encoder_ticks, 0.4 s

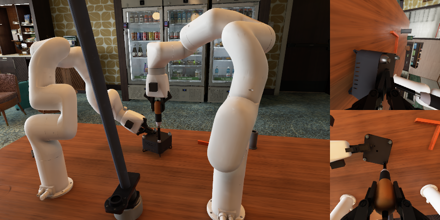R joints 74 -9 -28 119 -5 69 -123, 366 -26 266, 0 -1 -100, -14 -99 1, 34. L joints -10 18 26 135 82 53 -57, 450 51 99, -3 -89 -46, -2 -46 89, 4. Camera -569 -264 582, 92 20 -33, 21 -98 -2
2893,1943,1735,3407,1995,2836,649,34,1929,2258,2339,3582,2979,2656,1402,4

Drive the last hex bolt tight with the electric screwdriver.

2890,1939,1735,3432,1993,2814,649,0,1932,2262,2339,3584,2979,2650,1400,6
